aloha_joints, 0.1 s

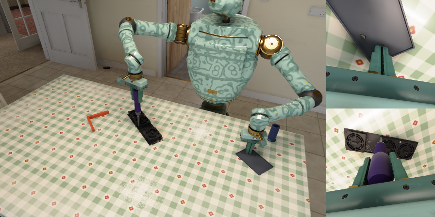R joints 121 53 -123 102 126 -88 81, 495 -310 202, 1 0 -100, -21 -98 0, 37. L joints 45 51 -58 108 90 -104 -85, 422 270 15, 0 -1 -100, 25 -97 1, 2. Torso joints 301. Base. Camera 1306 205 821, -74 -34 -58, -42 91 1
[0.788, 0.895, -1.021, 1.880, 1.563, -1.814, -1.475, 0.02, 2.119, 0.930, -2.144, 1.772, 2.201, -1.529, 1.409, 0.34, 0.301, 0.000, 0.000, 0.000]

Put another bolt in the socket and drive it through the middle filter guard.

[0.789, 0.894, -1.021, 1.878, 1.563, -1.814, -1.475, 0.05, 2.115, 0.929, -2.145, 1.770, 2.198, -1.526, 1.407, 0.25, 0.301, 0.000, 0.000, 0.000]
